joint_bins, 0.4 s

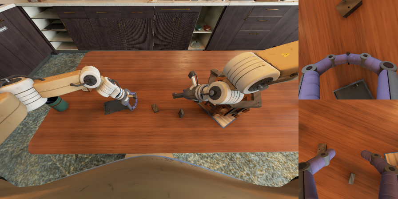R joints 108 33 -116 135 -57 -42 -108, 419 -159 181, 61 24 -75, 38 -92 1, 48, tips 0 -33 146, 0 32 146. L joints 70 29 -85 94 -55 -16 131, 433 80 55, 20 -45 -87, -94 15 -30, 0, tips 0 6 129, 0 -6 130. Torso joints 486. Base. Head 0 55. Camera 95 0 584, 57 0 -82, 0 -100 0

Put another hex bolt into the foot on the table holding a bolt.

128 128 128 128 128 128 128 98 128 128 128 128 128 128 105 130 141 134 159 119 143 1 128 128 128 128 128 128 128 128 128 128 128 128
